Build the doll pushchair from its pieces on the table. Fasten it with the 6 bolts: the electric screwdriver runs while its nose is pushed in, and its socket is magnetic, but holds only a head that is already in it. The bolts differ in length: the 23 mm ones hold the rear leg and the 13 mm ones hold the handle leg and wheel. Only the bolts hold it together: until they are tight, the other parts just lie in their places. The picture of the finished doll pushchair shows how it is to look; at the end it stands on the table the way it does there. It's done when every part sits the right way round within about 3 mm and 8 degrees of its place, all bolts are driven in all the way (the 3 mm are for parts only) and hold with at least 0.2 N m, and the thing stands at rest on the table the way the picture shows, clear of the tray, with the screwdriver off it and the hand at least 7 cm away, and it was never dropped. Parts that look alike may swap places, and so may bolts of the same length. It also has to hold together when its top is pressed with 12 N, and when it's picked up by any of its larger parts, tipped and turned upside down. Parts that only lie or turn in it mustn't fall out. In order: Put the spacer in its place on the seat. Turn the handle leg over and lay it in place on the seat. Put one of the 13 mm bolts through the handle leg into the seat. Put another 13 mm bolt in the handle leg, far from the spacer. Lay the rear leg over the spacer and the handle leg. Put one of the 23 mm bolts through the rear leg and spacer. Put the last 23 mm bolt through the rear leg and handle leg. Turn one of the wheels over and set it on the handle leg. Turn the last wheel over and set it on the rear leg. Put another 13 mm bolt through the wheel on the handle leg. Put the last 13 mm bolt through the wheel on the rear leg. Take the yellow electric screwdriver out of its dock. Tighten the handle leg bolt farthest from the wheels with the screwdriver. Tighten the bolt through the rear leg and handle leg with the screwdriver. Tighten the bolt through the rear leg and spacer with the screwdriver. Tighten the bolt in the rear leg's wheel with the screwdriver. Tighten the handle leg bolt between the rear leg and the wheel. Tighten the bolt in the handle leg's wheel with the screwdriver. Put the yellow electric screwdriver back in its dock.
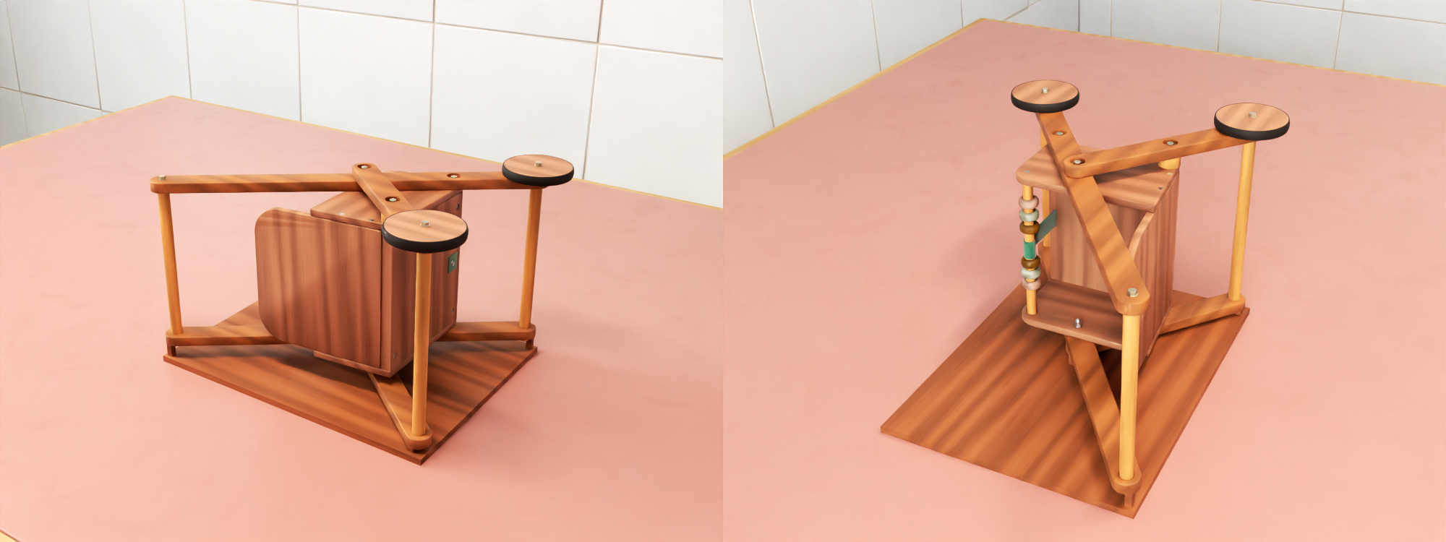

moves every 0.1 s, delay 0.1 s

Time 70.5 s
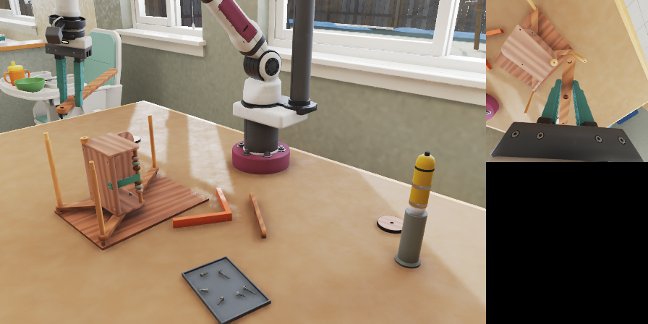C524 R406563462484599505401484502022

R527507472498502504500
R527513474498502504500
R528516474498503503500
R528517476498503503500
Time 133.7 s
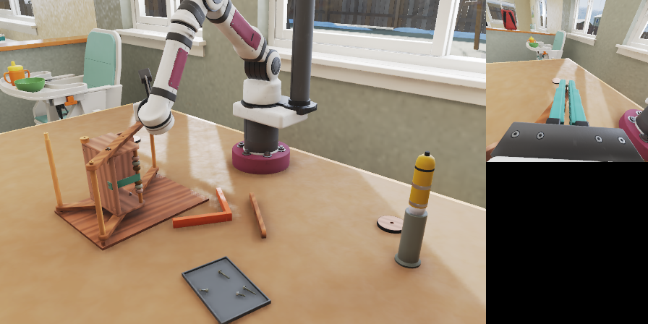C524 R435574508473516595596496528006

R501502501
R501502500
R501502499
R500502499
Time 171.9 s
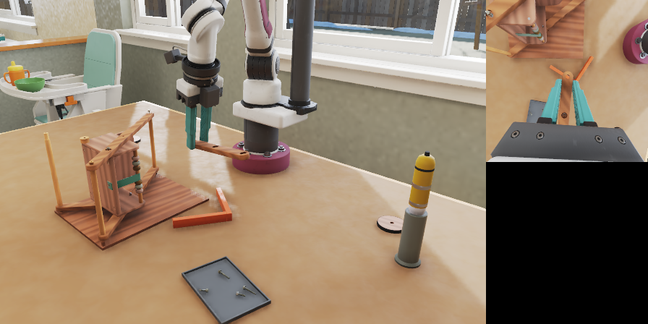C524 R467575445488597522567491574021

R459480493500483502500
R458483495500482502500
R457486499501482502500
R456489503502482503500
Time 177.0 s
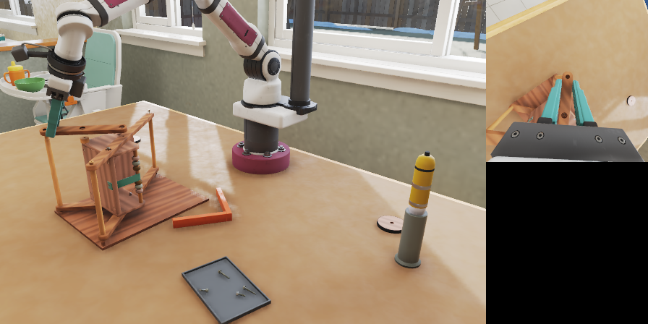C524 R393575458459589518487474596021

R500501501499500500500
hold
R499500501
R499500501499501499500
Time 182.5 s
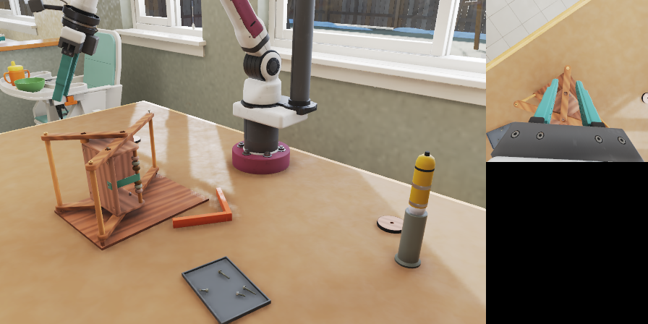C524 R401554459461592496487499599035

R503493501
hold
hold
hold
hold
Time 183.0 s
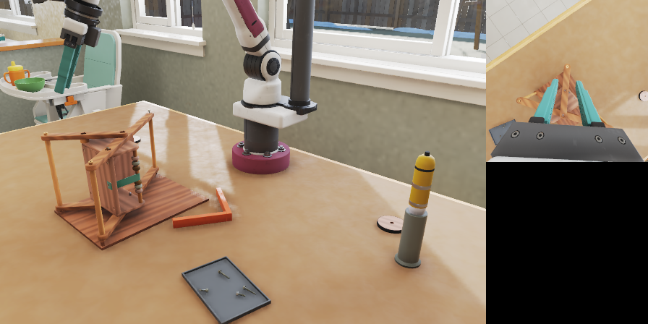C524 R402553459461592497488498599035

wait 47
R502500497499500499500
R505501492498502498503
R509504483498504498500
R513507474497506497494
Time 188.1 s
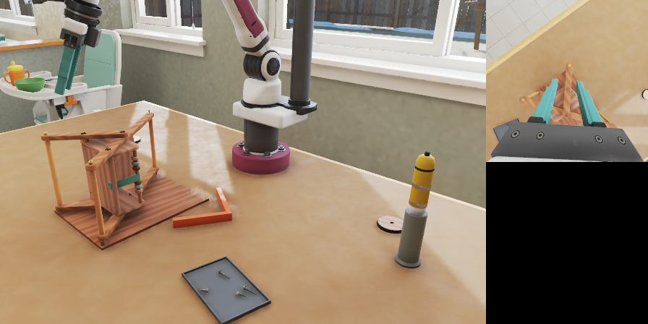C524 R404553456463593496490501600038

R518509466495507495500
R523510460494508493494
R527512459494509493500
R529515460495510493500
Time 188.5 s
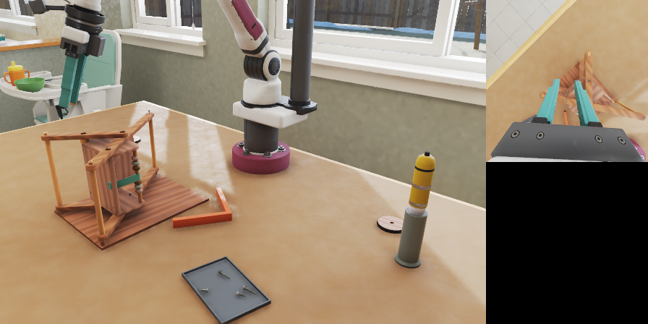C524 R415559438471595493505508600030

R532518463496510493500
R535520466496510493496
R537521468496510493500
R537522470497510494500
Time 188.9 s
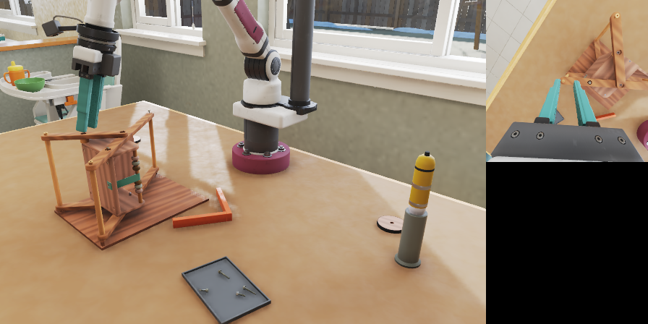C524 R428566426478597493519512598026

R536523474498510494500
R535525477498510494496
R535526479498509494500
R536527479499509494500
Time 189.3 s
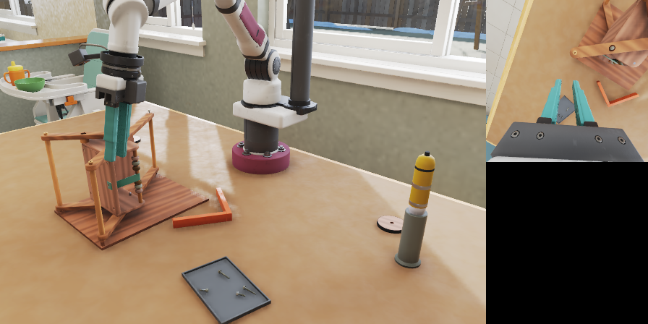C524 R443577416485599493534511593022

R536529481500509494500
R535532483500509495497
R535533485500509495500
R537534487501509495500
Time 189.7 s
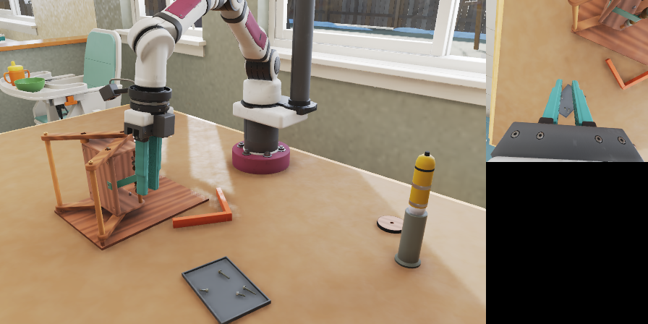C524 R459590408491600496547508588019

R538534489501509495500
R538535491501509496496
R536535493501509496500
R534535494501508496500
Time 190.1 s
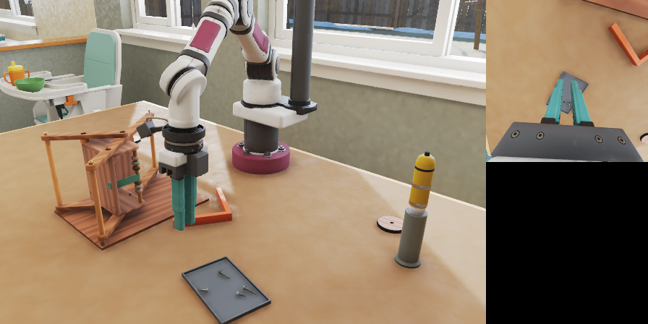C524 R477607404497600500560502580015

R530532495501507497500
R523528497501506498500
R514523499501504498500
R507519500500502499503
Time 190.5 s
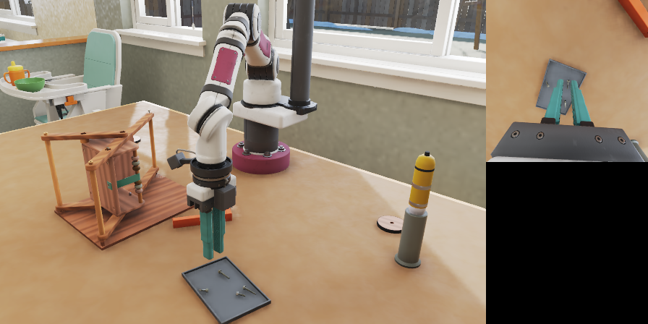C524 R485617404500600502566499575015

R502513500
R500508500
R499503500500500500496
hold
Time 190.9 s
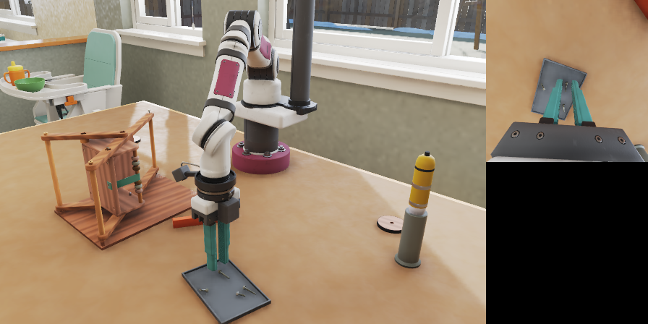C524 R485621404500600501566499575018

R500500500
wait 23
R500501500
R500503499
R500504500
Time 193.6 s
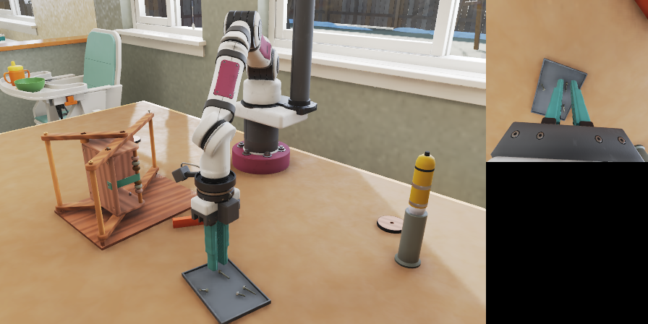C524 R485622404500600501566499575014

R500505500500499500500
R500504500
R500503500
R500503501
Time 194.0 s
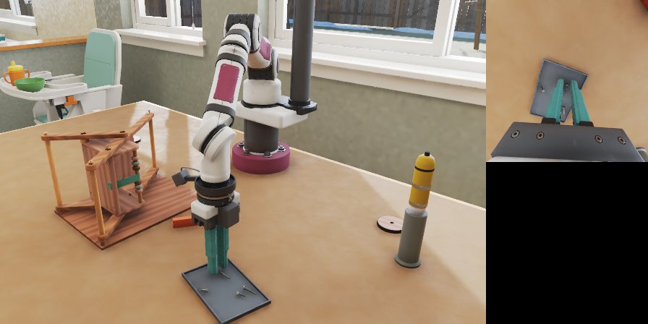C524 R485623403500600501566499575014

R500503500
R499502500
R499502500
hold
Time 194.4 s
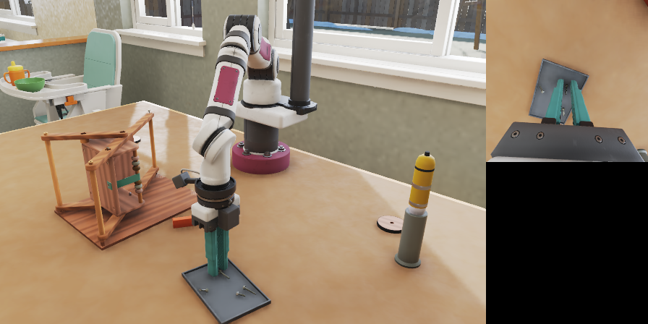C524 R485624404500600501566499575014

hold
R501500500500500500486
hold
hold
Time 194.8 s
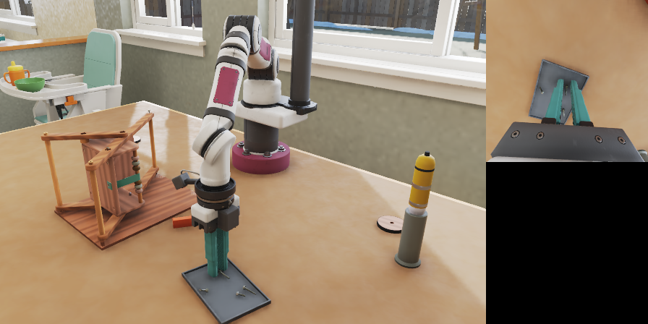C524 R485625404500600501566499575007

hold
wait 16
R499498500
R499494500
R498489502500502499500
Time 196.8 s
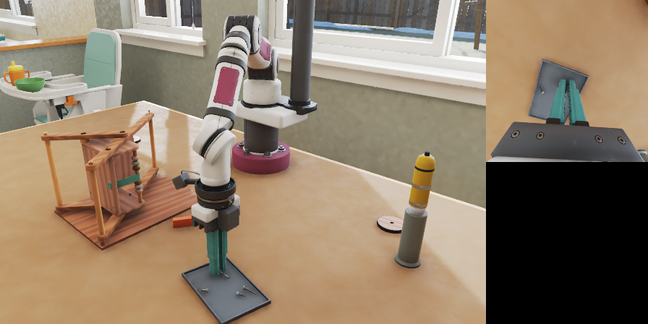C524 R485623404500600501566499575006

R497484506501505498500
R493482513502512496500
R488483522504519494500
R485484529505526492500
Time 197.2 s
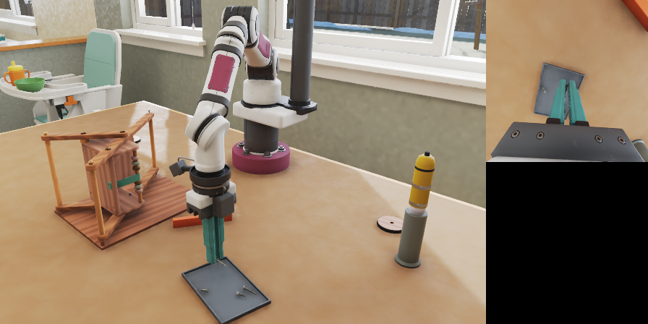C524 R483617407504600502574495567006

R484484534506533489500
R484483535508537487500
R486481533509538486500
R487479531509539486500
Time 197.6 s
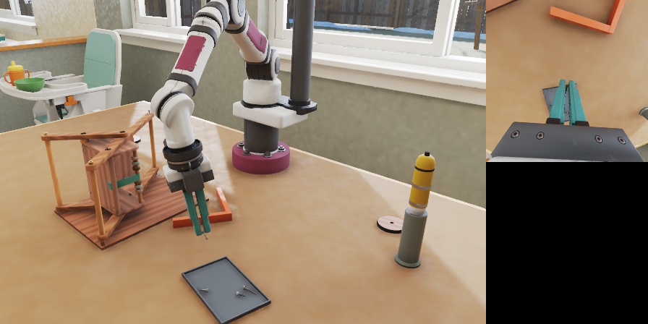C524 R476610421522597504595478524006

R487477529509539485500
R488476526509539483500
R487474522509540482500
R485472518509539481500
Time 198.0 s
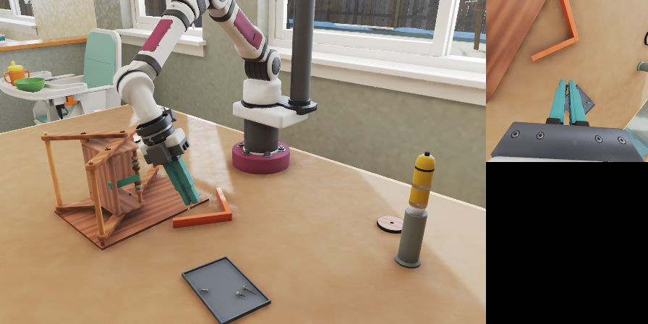C524 R471600433544590496584457466006

R483471513508538480500
R480470509508538479500
R477470507508537478500
R473470504506535477500
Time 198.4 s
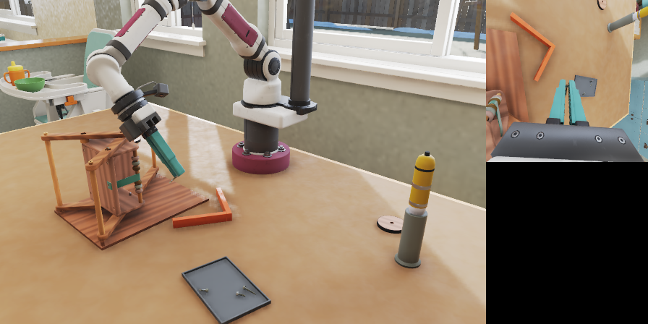C524 R464587438560576476538446425006

R468469502505533477500
R464469502504531477500
R462471504503529477500
R460473507502528477500
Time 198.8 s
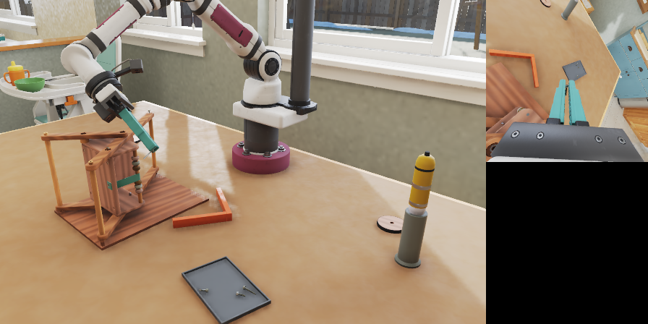C524 R450574439565558451481450416006

R459476509501526478500
R457479510500524478500
R456481512499522479500
R453483515497520479500
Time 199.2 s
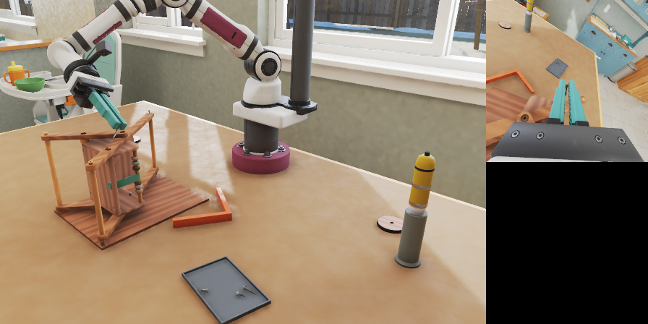C524 R432564442559539429439465429006

R451486518497519480500
R451492520496518481500
R454498521496516482500
R461504521496514484500
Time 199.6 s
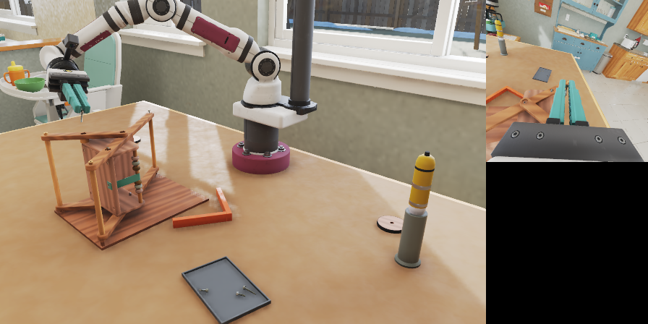C524 R412559450547521414415484449006

R468508519496512487500
R477509514496508491500
R486509509498505495500
R494506505
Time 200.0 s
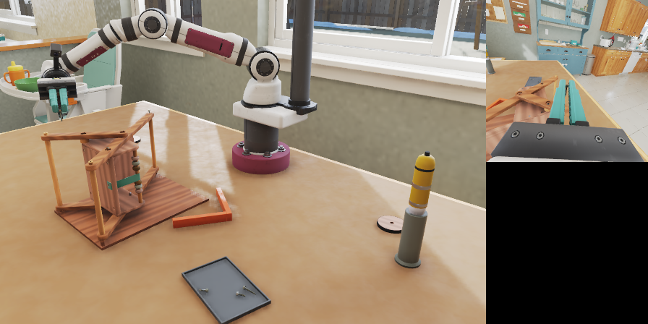C524 R400562457538509408408496462006

R498503502500501499500
hold
R500500500
hold
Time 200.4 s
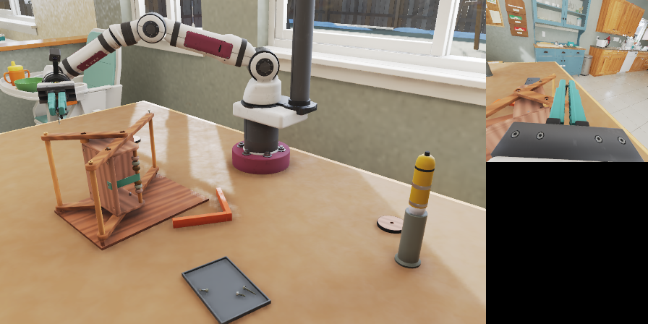C524 R399563458536508407407498464006

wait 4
R502501500
R504502500
R508503501
R511503502
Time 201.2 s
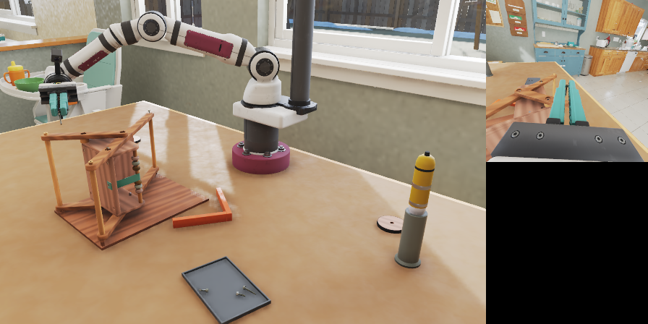C524 R401564458536508407407498464006

R513504502
R514504502
R515505502
R514505502500499501500
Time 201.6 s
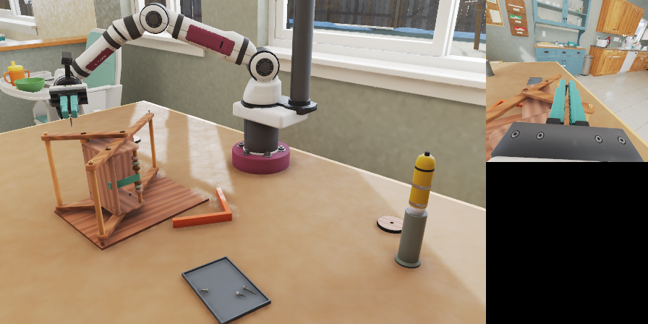C524 R407566459536508407407498464006

R511505501
R508505501
R505505501
R502504500
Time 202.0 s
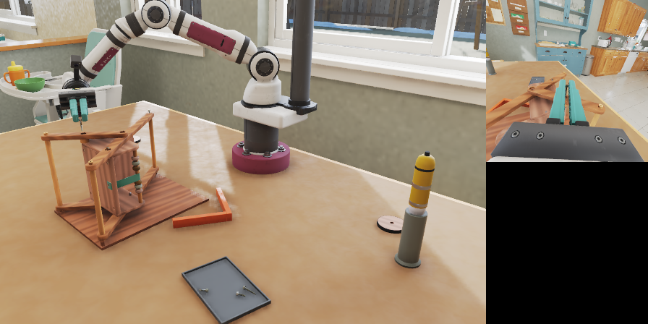C524 R410568459536508407407497464006

R500503500
R500502500
R500502500
R500502499
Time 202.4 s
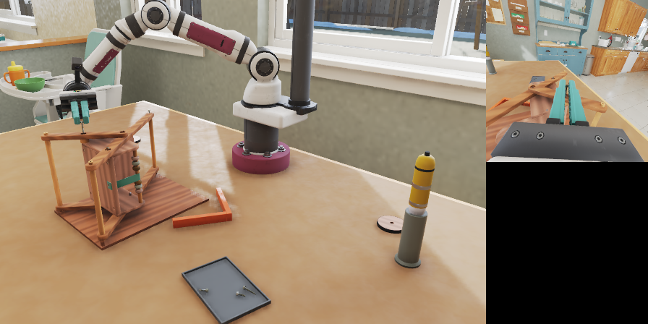C524 R410569459536508407407497463006

R500502499
R500502500
hold
R500502500
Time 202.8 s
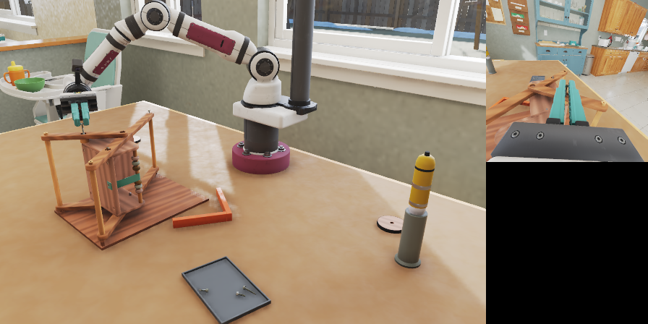C524 R410570459536508407407497463006

hold
R500502499
hold
R500501500
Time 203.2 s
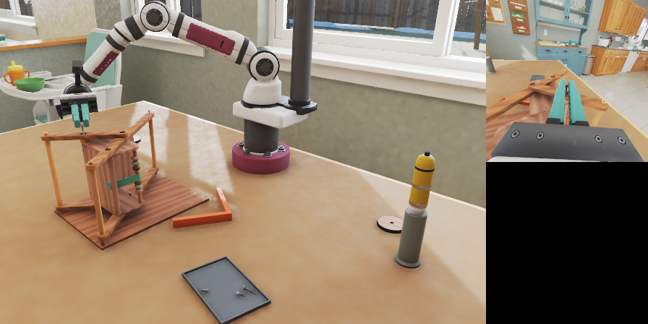C524 R410571459536508407407497463006

hold
hold
hold
hold
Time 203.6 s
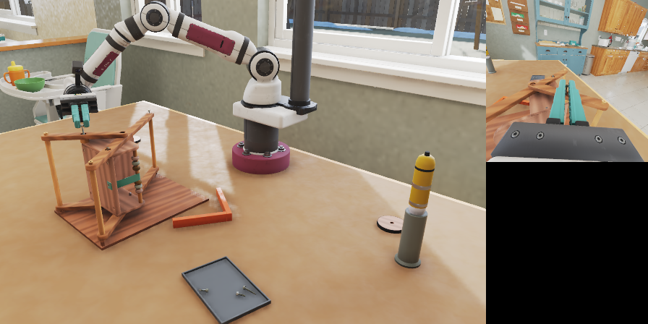C524 R410571459536508407407497463006

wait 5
R500501500
hold
R499502500
hold
R500502500
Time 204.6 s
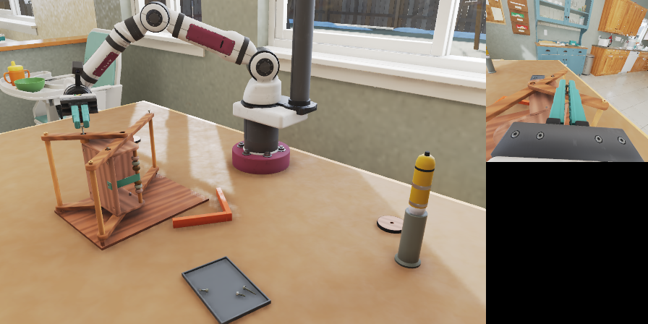C524 R410571459536508407407497463006

hold
R500502500
hold
hold
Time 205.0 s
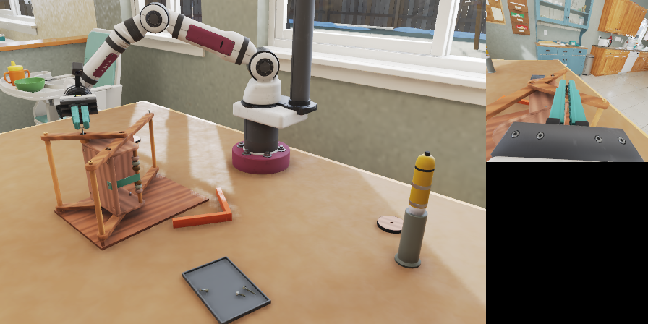C524 R410572459536508407407497463006

hold
hold
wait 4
R501500501
R501499501
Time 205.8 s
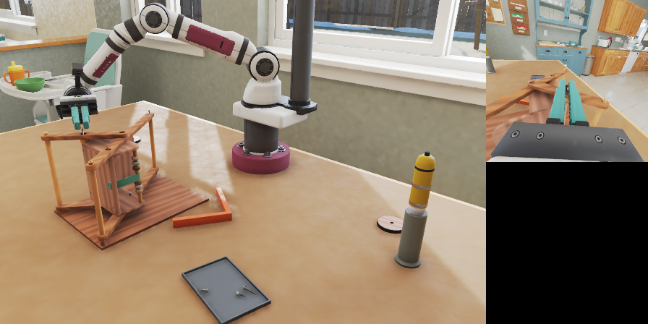C524 R410572459536508407407497463006

R500498500
R500498500
R500498500
hold
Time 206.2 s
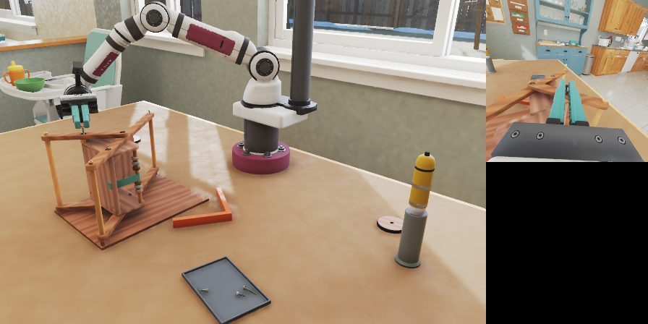C524 R410571459536508407407497463006

hold
hold
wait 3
R500500501
hold
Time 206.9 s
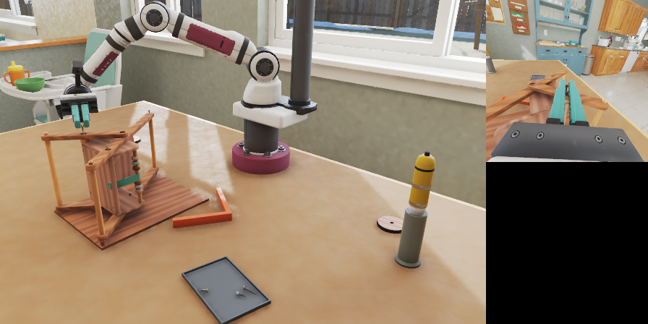C524 R410571459536508407407497463006

hold
hold
R500501501
R500502501
hold
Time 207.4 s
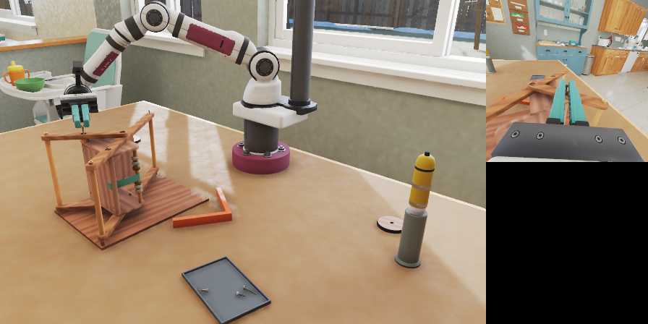C524 R410571459536508407407497463006

R500502500
R500502500
R500502499
hold
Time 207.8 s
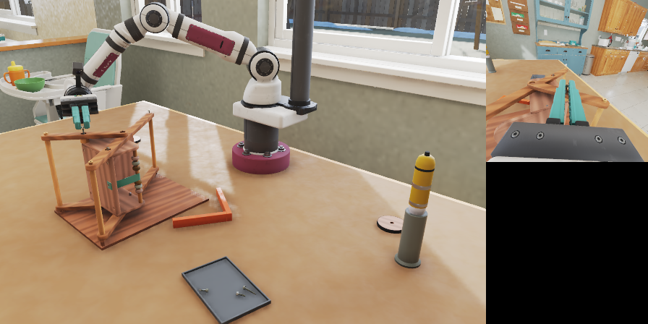C524 R410572459536508407407497463006

R500501500
hold
hold
hold
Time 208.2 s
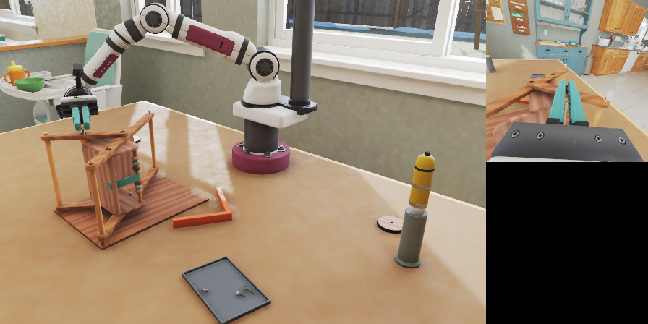C524 R410572459536508407407497463006

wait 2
R500501500
R500502500
R500502500
R500502500500500500515
R499502501500500500510
